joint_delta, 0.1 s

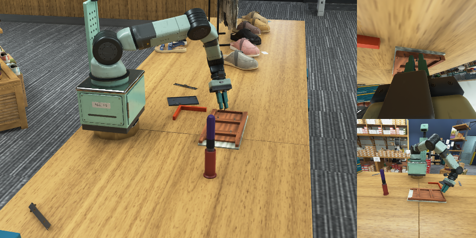R joints -22 75 39 84 -79 74 -23, 428 259 41, 27 -48 -84, 87 49 0, 13. Camera 688 -1697 901, -21 88 -43, 97 23 -1

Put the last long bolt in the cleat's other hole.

hold
